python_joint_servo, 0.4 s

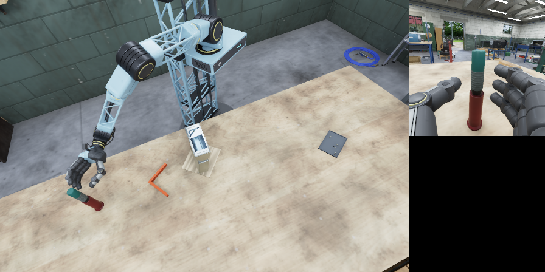R joints 83 73 -28 81 146 83 -53, 75 -958 169, 59 -80 0, -80 -59 0, 58, tips 0 -41 176, 30 39 178, 0 40 178, -30 39 178. Torso joints 528. Base. Camera 770 -830 970, -42 39 -82, 78 62 -10
arm.servo_j([1.457, 1.278, -0.492, 1.413, 2.544, 1.452, -0.918])
arm.gripper.move(0.058)
arm.move_thumb(0.000, -0.041, 0.176)
arm.move_index(0.030, 0.039, 0.178)
arm.move_middle(0.000, 0.040, 0.178)
arm.move_ring(-0.030, 0.039, 0.178)
torso.move(0.528)
base.move(0.000, 0.000, 0.000)

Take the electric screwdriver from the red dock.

arm.servo_j([1.455, 1.293, -0.483, 1.365, 2.550, 1.416, -0.907])
arm.gripper.move(0.053)
arm.move_thumb(0.000, -0.036, 0.175)
arm.move_index(0.030, 0.037, 0.178)
arm.move_middle(0.000, 0.037, 0.178)
arm.move_ring(-0.030, 0.037, 0.178)
